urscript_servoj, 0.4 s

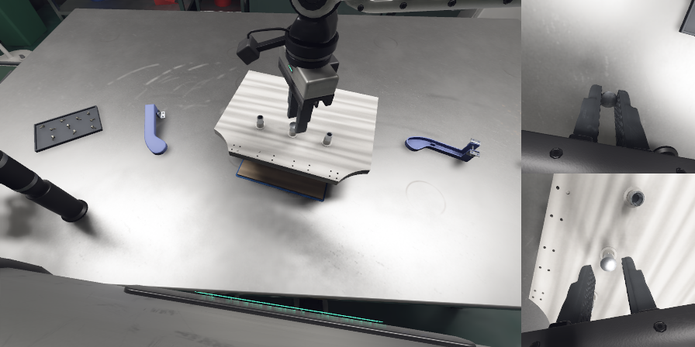R joints 102 15 -105 93 102 -78 -39, 428 -13 887, 0 -1 -100, 91 41 -1, 30. L joints 114 109 -117 95 -98 87 25, 261 585 826, 0 0 -100, 59 -80 0, 16. Torso joints 340. Base. Head 8 58. Camera 108 10 1198, 52 7 -85, 14 -99 0
servoj([1.7871, 0.2601, -1.8295, 1.6200, 1.7765, -1.3625, -0.6810]) # right
rq_move(186) # right
servoj([1.9863, 1.8938, -2.0392, 1.6667, -1.7079, 1.5122, 0.4446]) # left
rq_move(219) # left
set_torso([0.340])
set_base([0.000, 0.000, 0.0000])
set_head([0.1412, 1.0122])

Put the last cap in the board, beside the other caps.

servoj([1.8384, 0.4387, -1.8192, 1.7037, 1.7960, -1.4115, -0.7750]) # right
rq_move(163) # right
servoj([1.9809, 1.7235, -1.9869, 1.8124, -1.6309, 1.5783, 0.4541]) # left
rq_move(232) # left
set_torso([0.343])
set_base([0.000, 0.000, -0.0001])
